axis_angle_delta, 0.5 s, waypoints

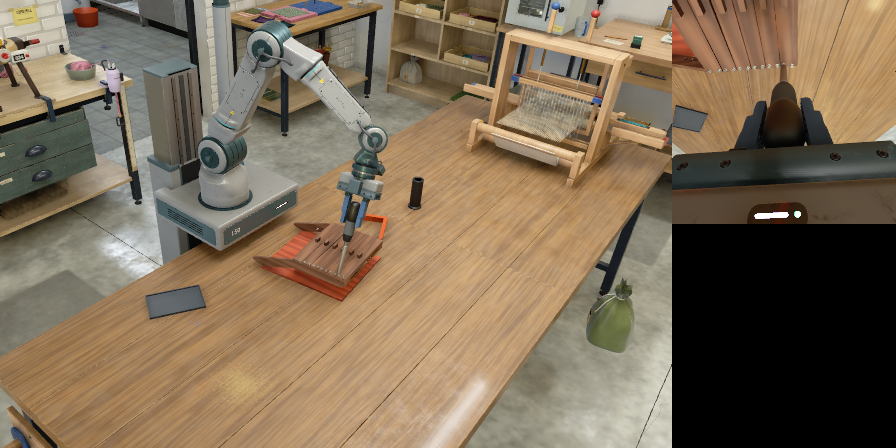R 507 41 985, 7 -42 -91, 99 15 0, 34. Base. Camera 1275 -1059 1863, -50 67 -55, 78 62 4

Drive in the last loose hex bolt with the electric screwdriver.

position: 0.8 -3.5 1.8; rotation: 0.99 0.13 0.00 14.0; gripper: 2.4
base: 0.0 0.0 0.0
